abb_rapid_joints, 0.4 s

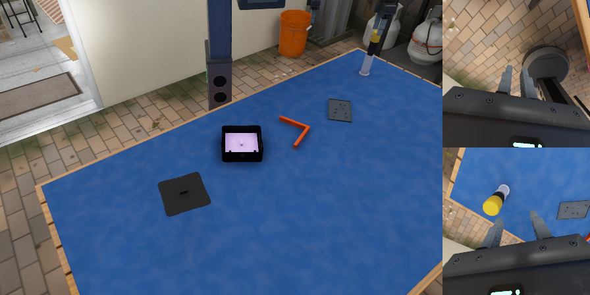R joints 102 6 -124 82 -60 17 -4, 572 -97 248, 0 0 -100, -16 -99 0, 53. L joints 88 41 -124 115 -58 -15 -40, 418 300 134, 0 0 -100, -33 -94 0, 17. Torso joints 846. Base. Camera -192 -1403 873, 4 71 -70, 100 -7 -2
T_ROB_R: MoveAbsJ [102.3,5.7,-123.5,81.7,-59.5,16.6,-3.9], vmax, fine, tool0;
T_ROB_R: g_MoveTo 53.0;
T_ROB_L: MoveAbsJ [88.4,41.3,-124.3,114.7,-57.8,-15.3,-39.8], vmax, fine, tool0;
T_ROB_L: g_MoveTo 16.7;
Set_torso [845.8];
Set_base [0.0,0.0,0.0];

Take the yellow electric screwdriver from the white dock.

T_ROB_R: MoveAbsJ [102.8,-2.1,-128.0,71.1,-56.7,23.7,-28.4], vmax, fine, tool0;
T_ROB_R: g_MoveTo 52.9;
T_ROB_L: MoveAbsJ [88.3,41.2,-124.3,114.7,-57.8,-15.3,-39.8], vmax, fine, tool0;
Set_base [0.2,0.0,0.0];
